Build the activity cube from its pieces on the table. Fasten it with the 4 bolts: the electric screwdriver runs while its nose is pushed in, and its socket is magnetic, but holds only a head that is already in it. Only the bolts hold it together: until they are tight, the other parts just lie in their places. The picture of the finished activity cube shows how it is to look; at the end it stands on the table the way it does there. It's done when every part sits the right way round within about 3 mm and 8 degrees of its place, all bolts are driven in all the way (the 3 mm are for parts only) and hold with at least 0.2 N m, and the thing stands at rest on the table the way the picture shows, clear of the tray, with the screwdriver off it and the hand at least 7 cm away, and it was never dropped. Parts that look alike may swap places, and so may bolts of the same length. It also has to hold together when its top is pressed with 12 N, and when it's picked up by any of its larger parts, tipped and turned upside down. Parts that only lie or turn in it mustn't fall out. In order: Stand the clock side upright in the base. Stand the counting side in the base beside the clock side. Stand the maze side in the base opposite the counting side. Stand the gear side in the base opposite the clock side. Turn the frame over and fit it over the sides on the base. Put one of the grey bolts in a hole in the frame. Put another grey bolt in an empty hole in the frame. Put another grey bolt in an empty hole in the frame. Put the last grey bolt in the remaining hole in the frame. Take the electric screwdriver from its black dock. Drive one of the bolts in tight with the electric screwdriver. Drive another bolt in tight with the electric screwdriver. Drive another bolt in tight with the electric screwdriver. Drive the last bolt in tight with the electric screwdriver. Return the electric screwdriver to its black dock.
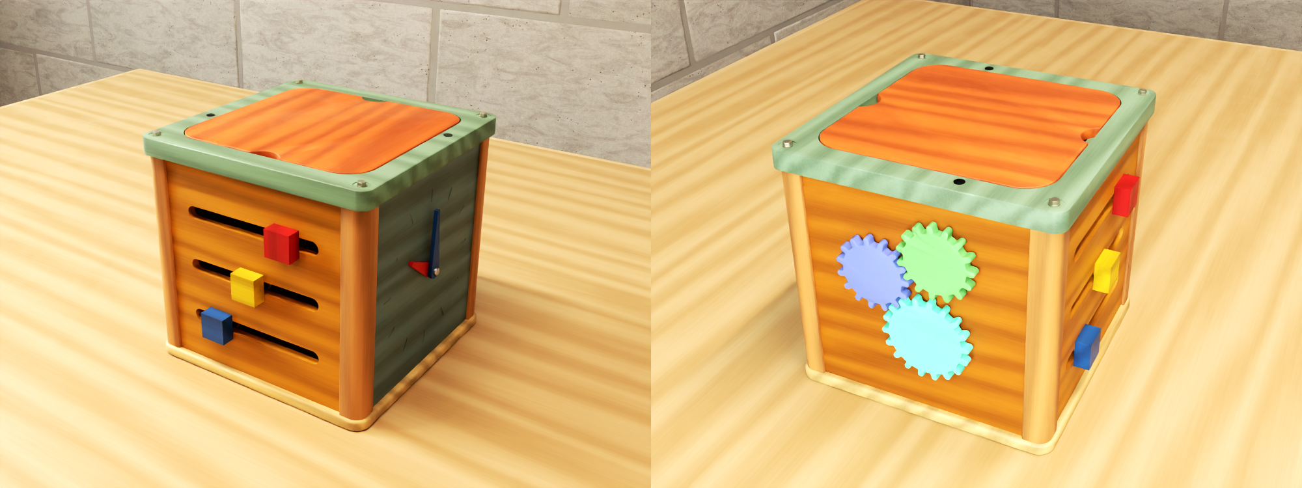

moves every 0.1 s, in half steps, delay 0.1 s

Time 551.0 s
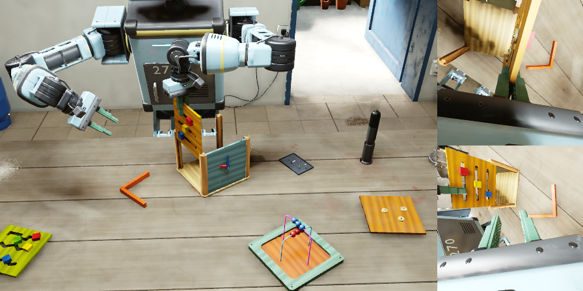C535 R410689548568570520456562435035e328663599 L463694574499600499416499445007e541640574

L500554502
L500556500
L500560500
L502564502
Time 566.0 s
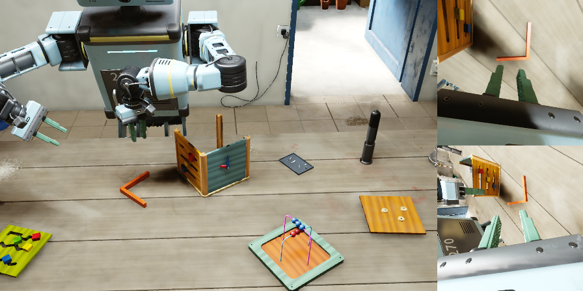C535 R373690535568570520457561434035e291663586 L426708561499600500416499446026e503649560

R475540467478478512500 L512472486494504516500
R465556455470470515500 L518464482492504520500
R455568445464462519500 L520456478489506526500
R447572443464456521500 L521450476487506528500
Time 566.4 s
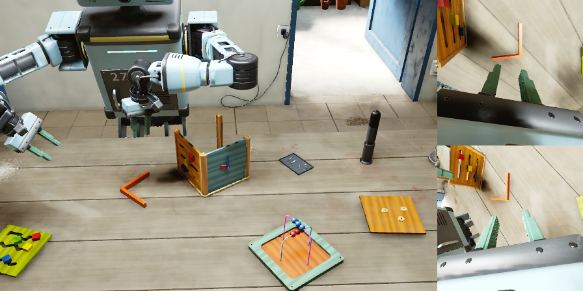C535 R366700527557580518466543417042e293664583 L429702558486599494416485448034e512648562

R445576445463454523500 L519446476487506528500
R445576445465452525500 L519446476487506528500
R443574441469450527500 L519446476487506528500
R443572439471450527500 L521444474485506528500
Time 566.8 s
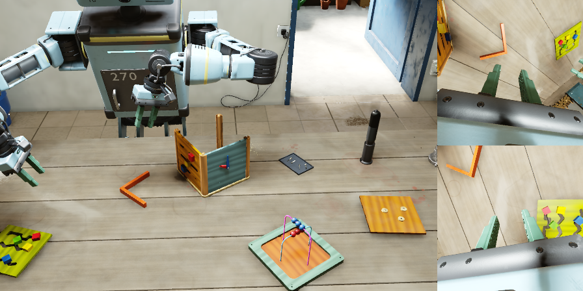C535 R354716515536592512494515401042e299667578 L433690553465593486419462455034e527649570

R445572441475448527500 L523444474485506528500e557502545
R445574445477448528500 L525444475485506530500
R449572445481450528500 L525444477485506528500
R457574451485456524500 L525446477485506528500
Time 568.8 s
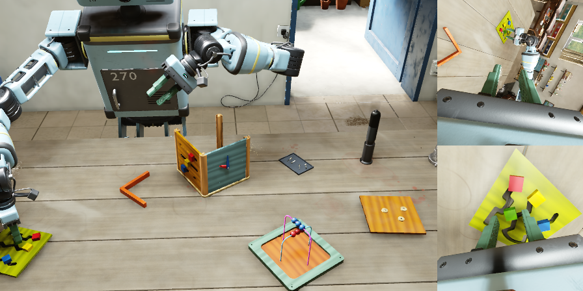C535 R336753495500600500553500415042e317678567 L446660540424558470446418479034e551654593

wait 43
R500502500
R498506500500500498500
R498512500500500496500
R498518500500500494500
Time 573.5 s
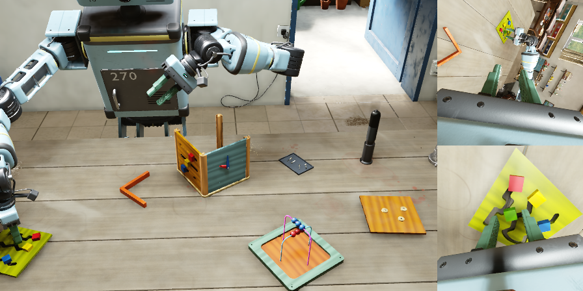C535 R335754495501600500553500415042e317678567 L446660541424558470446418479034e550654593

R498522498500500494500
R498522498500500496500
R500518500500500498500
R500514500500500498500
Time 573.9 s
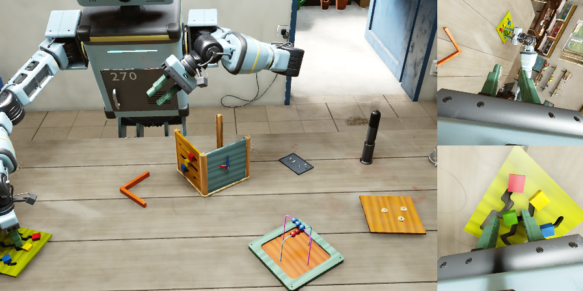C535 R335758495504600500553498415042e319680567 L446660540424558470446418478034e550654593

R500510500
hold
R498506502
hold
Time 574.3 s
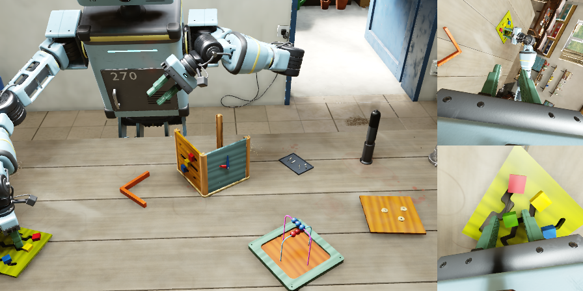C535 R335759495505600500553497415042e320681567 L446660541424558470446418479034e550654593

hold
R500506502500500500460
R500506502500500500460
R498508500500500500466
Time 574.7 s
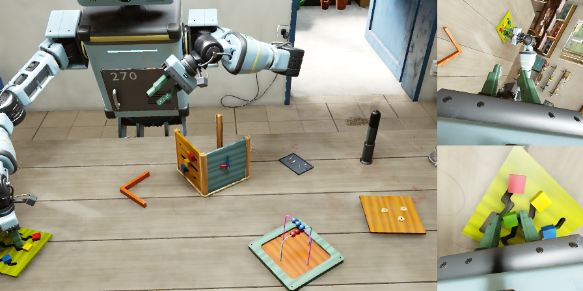C535 R335759495505600499553497415027e319681568 L446660541424558470446418479034e550654593

hold
hold
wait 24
R500506500
hold
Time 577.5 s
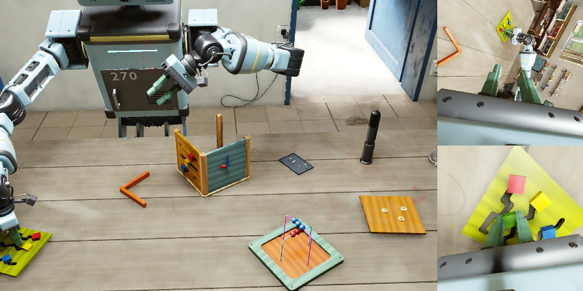C535 R335759495505600500553497415021e319681568 L446660541424558470446418479034e550654593

R500502500
R500494500
R500484502
R500474500
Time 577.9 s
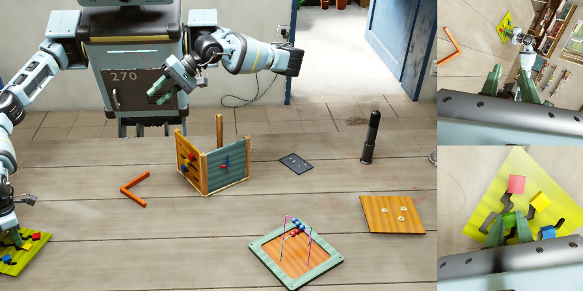C535 R335759495505600500553497415021e319681568 L446660540424558470446418478034e551654592

R500472500
R500478500
R500486500
R500492500
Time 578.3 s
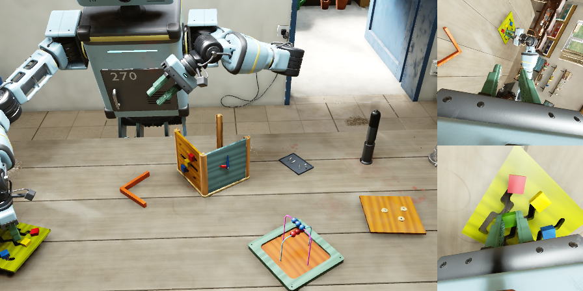C535 R335754495505600500553497415021e316679568 L446659541424558470446418479034e550654593

hold
hold
hold
hold
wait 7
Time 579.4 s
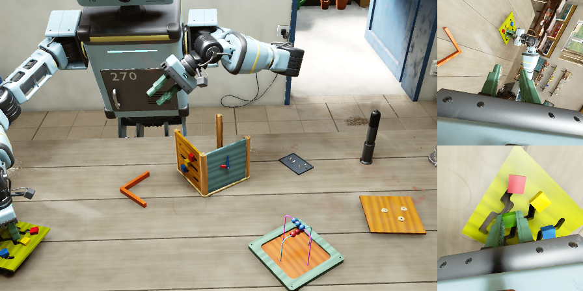C535 R335753495505600500553497415021e316678568 L446660540424558470446418479034e550654593

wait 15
R500496500
R500490500
R500480500
R504468502500502500500
R514456504502510498500
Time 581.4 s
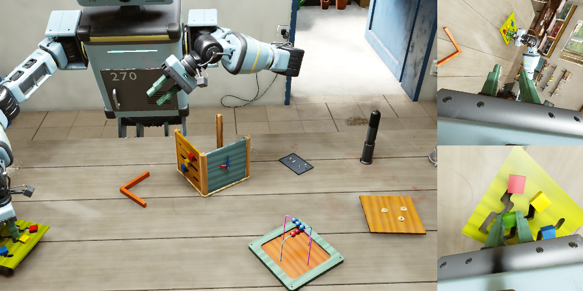C535 R335750495505600500553497415021e315677568 L446660540424558470446418478034e550654593

R524446507504520496500
R540442507506534494500
R554442511508546492500
R568444513512554490500e502476492
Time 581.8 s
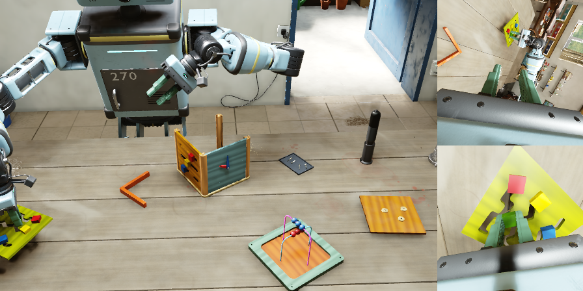C535 R342738497509600502534499406021e313673568 L445660541424558470446418479034e550654593

R574444516514558488500 Le502494504
R576446518514558488500
R576444518516560490500
R576452520520560490500
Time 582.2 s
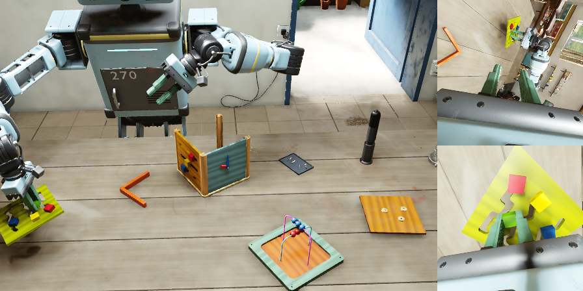C535 R358726500518598506491508401021e314668567 L446659541424558470446418479034e551653593

R578444516518560490500
R576446518520558492500
R578446520522558494500
R578446520524558495500
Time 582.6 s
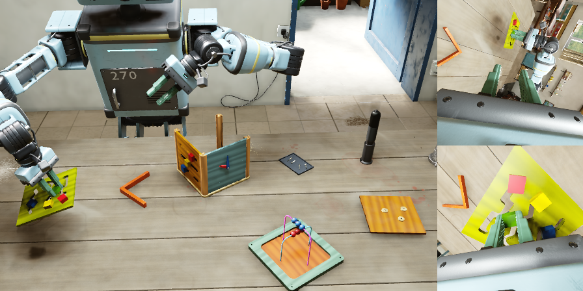C535 R373716504527596510455522413021e318666565 L446660540424558470446418478034e551653593

R580448518526558495500
R578446516526556495500
R578444516528556495500
R574444516530556497500
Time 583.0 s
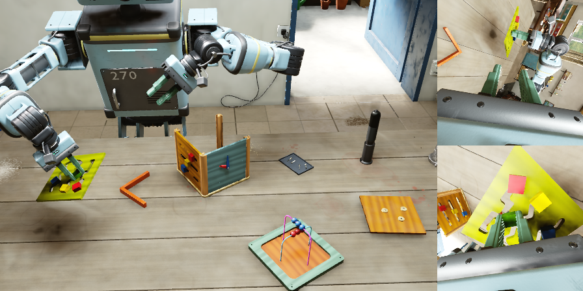C535 R392703508537592514422539451021e324662561 L446660540424558470446418478034e551653593

R574442518532556497500
R576442520532554497500
R574444522532554499500
R570448520532550499500
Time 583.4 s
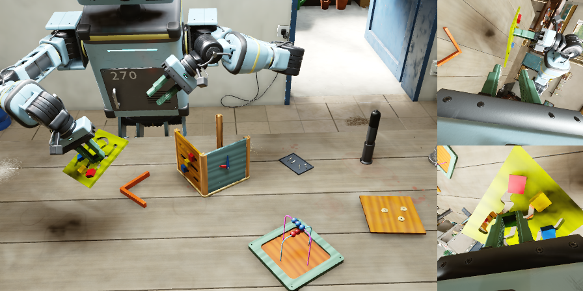C535 R408690512546587518412548497021e331658558 L446660540424558470446418478034e551653593

R562454515530542499500
R546466509522532498500
R532476505516522500500
R518488504510512500500
